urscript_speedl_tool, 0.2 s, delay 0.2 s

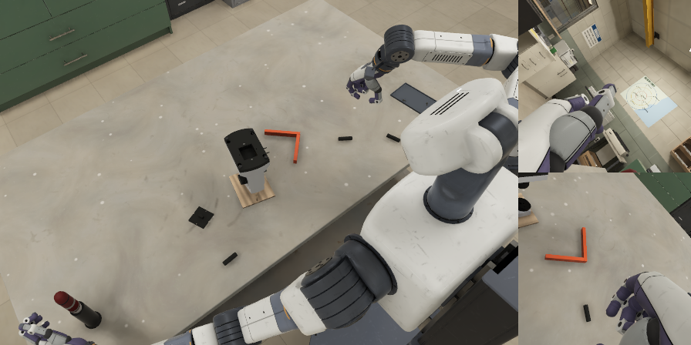R 258 874 864, 19 97 -18, -70 26 66, 19, tips 17 23 107, 17 71 108, 6 44 74, -10 41 66, -21 39 59. L -574 976 311, -35 -19 92, 91 15 38, 0, tips 64 -95 80, 23 -80 105, 5 -84 111, -13 -79 106, -32 -69 91. Base. Camera 1165, -5 81 58, 100 6 0

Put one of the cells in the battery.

speedl(in_tool([0.000, 0.000, 0.000, 0.00, 0.00, 0.00]), a=5) # right
rq_move(219) # right
set_thumb([0.000, 0.012, -0.005]) # right
set_index([0.007, -0.023, -0.010]) # right
set_middle([0.000, 0.000, 0.000]) # right
set_ring([0.000, 0.000, 0.000]) # right
set_little([0.000, 0.000, 0.000]) # right
speedl(in_tool([0.000, 0.000, 0.000, 0.00, 0.00, 0.00]), a=5) # left
rq_move(255) # left
set_thumb([0.000, 0.000, 0.000]) # left
set_index([0.000, 0.000, 0.000]) # left
set_middle([0.000, 0.000, 0.000]) # left
set_ring([0.000, 0.000, 0.000]) # left
set_little([0.000, 0.000, 0.000]) # left
set_base([0.000, 0.000, 0.00])
